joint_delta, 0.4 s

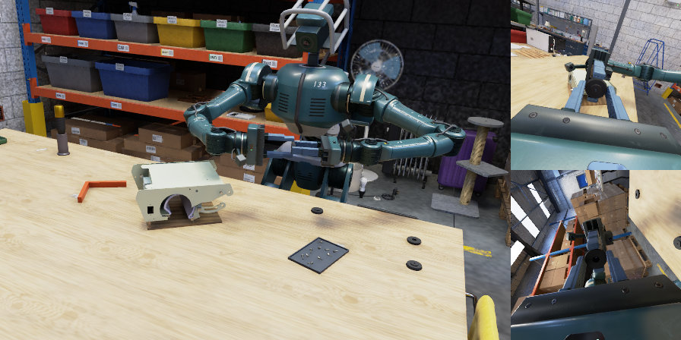R joints 72 17 -73 65 -21 66 5, 487 92 230, -37 93 1, -4 -1 -100, 38. L joints 61 65 -71 113 -8 23 -93, 480 108 229, 36 -93 0, -93 -36 5, 38. Torso joints 297. Base. Camera 1584 458 579, -86 -37 -35, -41 91 6

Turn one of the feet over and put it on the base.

R500500499500499500500462 L501501500502500496501520 B500500500
